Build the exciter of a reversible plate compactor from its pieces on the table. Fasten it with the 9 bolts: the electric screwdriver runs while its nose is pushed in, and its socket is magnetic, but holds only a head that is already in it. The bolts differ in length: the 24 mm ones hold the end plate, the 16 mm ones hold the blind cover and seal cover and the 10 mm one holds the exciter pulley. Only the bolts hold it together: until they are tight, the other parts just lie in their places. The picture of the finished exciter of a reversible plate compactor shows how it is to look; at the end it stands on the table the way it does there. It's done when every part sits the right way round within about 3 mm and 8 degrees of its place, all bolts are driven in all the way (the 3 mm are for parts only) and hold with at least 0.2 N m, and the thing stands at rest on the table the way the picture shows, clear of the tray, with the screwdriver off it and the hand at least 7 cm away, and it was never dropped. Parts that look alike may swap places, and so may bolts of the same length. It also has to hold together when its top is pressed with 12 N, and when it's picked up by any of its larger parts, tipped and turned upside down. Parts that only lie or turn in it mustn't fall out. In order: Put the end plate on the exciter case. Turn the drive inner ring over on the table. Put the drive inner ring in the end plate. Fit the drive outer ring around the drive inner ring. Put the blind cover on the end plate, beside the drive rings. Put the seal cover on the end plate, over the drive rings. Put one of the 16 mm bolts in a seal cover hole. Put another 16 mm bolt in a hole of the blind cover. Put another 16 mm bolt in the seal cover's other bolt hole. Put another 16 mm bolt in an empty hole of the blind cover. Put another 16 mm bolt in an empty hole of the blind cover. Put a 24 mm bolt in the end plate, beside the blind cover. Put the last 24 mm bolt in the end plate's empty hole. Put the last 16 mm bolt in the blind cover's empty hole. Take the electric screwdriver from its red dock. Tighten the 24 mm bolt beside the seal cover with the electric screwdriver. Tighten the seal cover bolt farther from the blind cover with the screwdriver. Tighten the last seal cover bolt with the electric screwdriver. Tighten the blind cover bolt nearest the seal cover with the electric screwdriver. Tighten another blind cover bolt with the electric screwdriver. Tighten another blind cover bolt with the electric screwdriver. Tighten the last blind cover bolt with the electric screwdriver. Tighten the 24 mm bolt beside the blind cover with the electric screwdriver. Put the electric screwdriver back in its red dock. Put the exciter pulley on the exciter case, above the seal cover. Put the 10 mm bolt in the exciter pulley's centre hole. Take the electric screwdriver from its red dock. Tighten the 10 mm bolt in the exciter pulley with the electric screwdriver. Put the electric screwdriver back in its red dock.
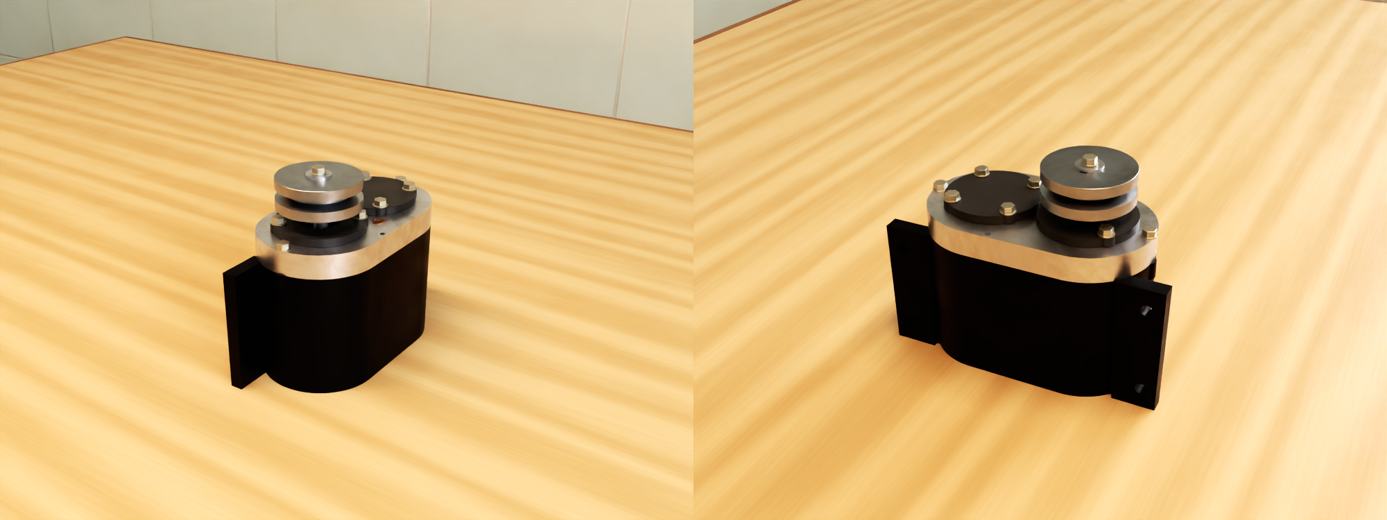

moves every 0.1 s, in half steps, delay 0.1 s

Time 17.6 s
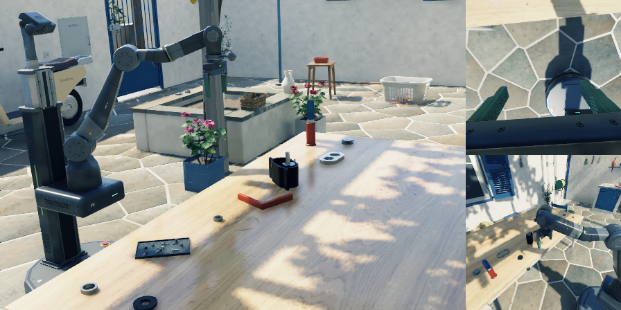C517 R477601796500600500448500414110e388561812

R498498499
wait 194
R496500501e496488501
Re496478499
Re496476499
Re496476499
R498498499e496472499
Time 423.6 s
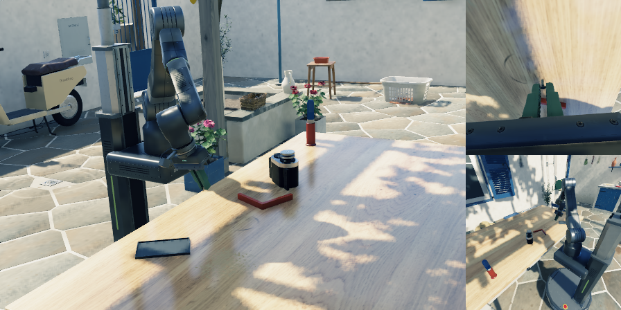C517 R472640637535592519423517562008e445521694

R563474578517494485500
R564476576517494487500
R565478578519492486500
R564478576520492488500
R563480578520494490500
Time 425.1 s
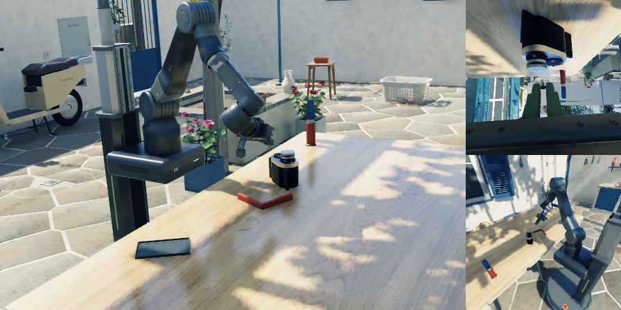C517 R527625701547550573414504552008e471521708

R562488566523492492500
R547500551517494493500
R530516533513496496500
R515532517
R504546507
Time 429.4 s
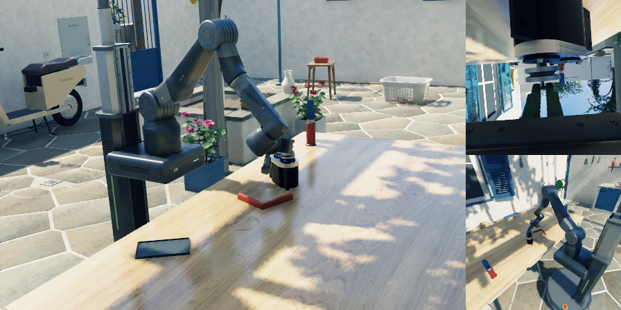C517 R540635714544534583412501547008e484534704

hold
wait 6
R499502502
R497504503
R497504503
R498502501
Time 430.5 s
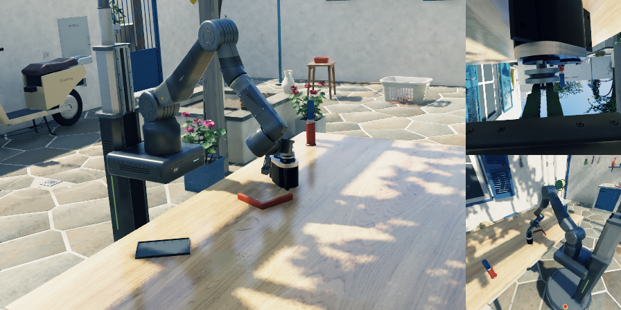C517 R540636714545534583412501547008e484534704

hold
R500502500
R499502502
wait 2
R498502501
hold
R499500502498500501514
R499500502498500501503
hold
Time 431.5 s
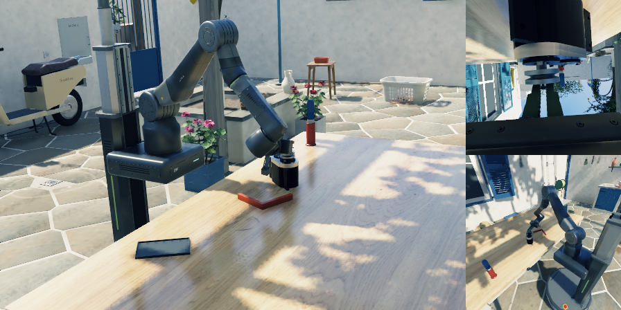C517 R540636714545534583412501547008e484535704

hold
hold
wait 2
R498500501500500500495
hold
hold
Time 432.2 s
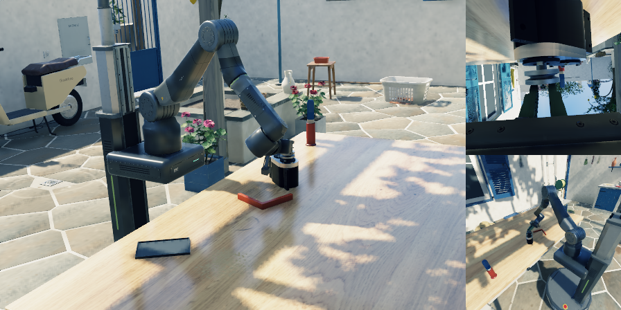C517 R540636714545534583412501547015e484535704

hold
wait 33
R499494502
R499480502
R499462504499500498533
R501450512496498499500
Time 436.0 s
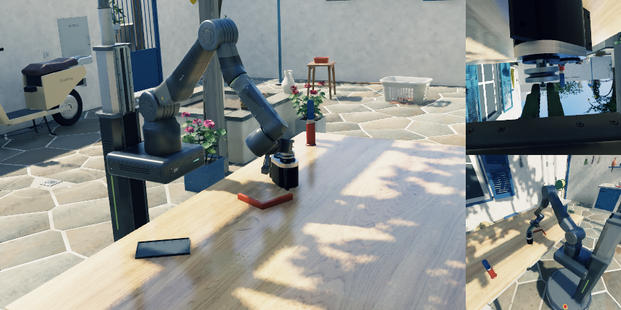C517 R540635714545534583412501547010e484533705

R506444528492496500500
R514448550484492500500
R520458571478488502500
R524466587471484502500
R526474594469482502500
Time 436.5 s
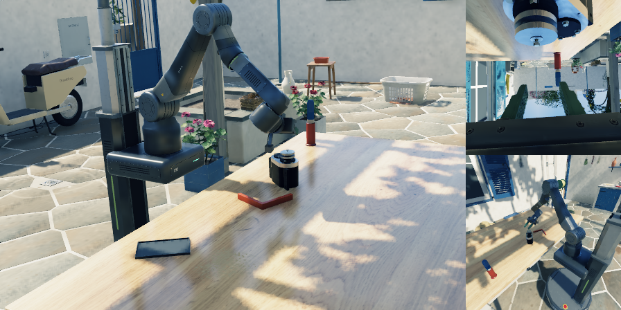C517 R543622724540544581409506542048e480521718

R527476598469480502500
R528476600470480504500
R527472598472478504500
R527472596471478502500
R524474595471478502500
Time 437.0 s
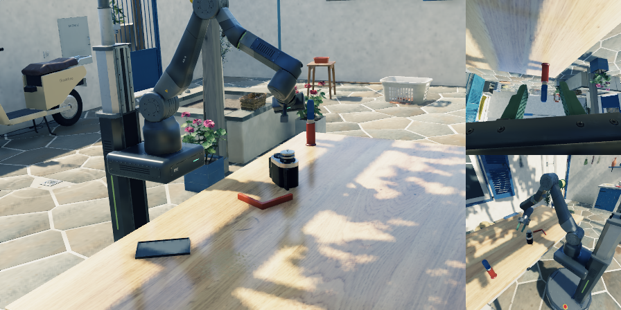C517 R551615751524566571403512521048e478510742

R525474597473476501500
R527476596473476499500
R527480596473478499500
R527480596472478497500
R529482598474476497500
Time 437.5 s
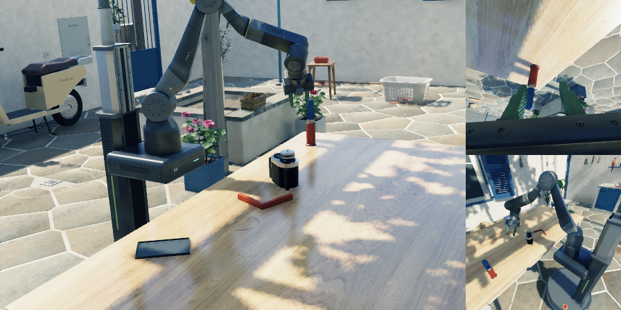C517 R558609777509583555401514496048e477507761

R529484598474476497500
R527486596472476495500
R527484598471476493500
R527486598474476495500
R529488598474476495500
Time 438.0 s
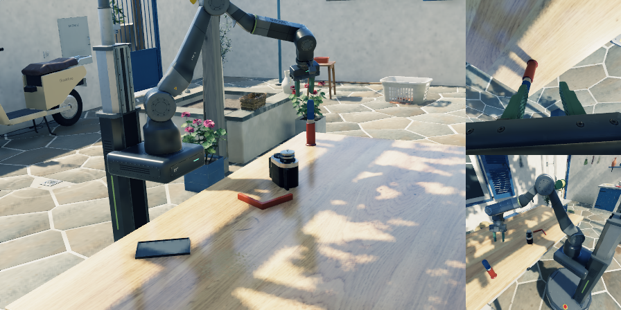C517 R567605803502595532405512470048e481510779

R527490596472476495500
R522488594472476497500
R520490586475476499500
R519498569481480499500
R516510550485486500500
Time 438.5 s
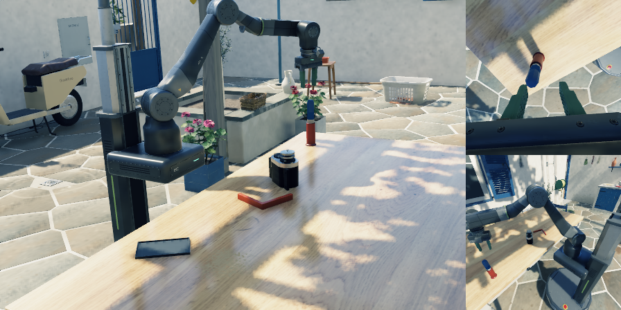C517 R574602829500600507415504447048e488521798

R507528527492492500500
R503540512
R501538502
R498526501
hold
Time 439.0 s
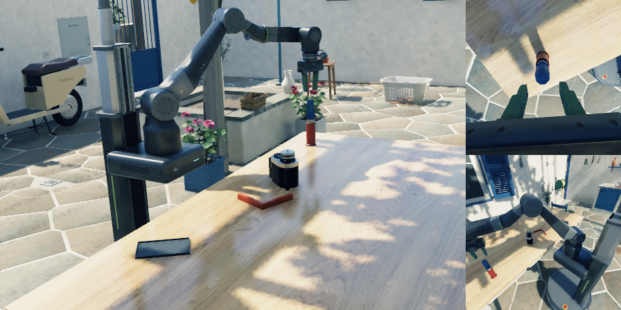C517 R577610837499600500419500441048e493529805

R498502501
hold
hold
hold
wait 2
R498506499
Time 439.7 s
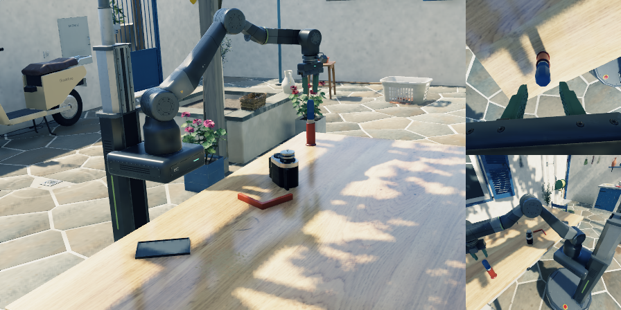C517 R577612837500600500419500441048e493529805

R496520499
R496538501
R499550502498502499500
R500560500
R498566499500500500500
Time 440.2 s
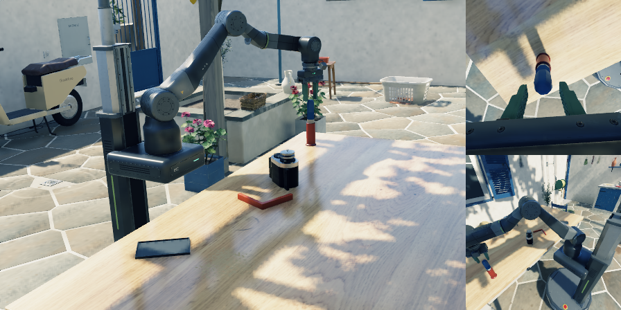C517 R577623837500600499418500442048e495533807

R498562499
R497554497
R497542497
R499528498
R498516501
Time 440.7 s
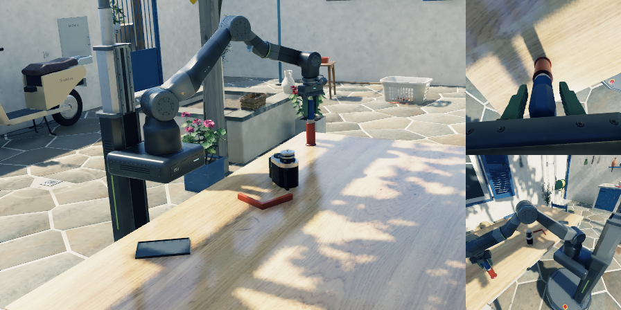C517 R577636837500600500419500442048e498537809

hold
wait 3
R498498499500500500460
R498498499500500500460
R498498499500500500460
hold
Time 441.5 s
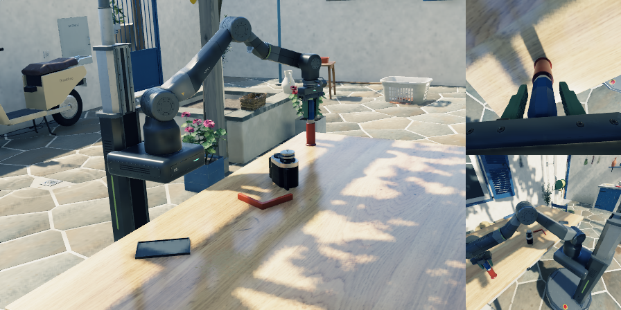C517 R577637837500600500419499442048e499538809

R498498499500500500460
R498498499500500500490
R498498499500500500490
R498498499500500500490
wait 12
R498484499
R498466499
R498442499
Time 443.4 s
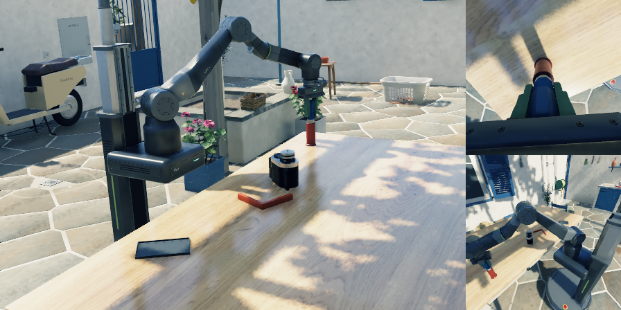C517 R577637837500600500419500442030e498537809

R498426499
R498412501
R498408501
R495408497
R490414488
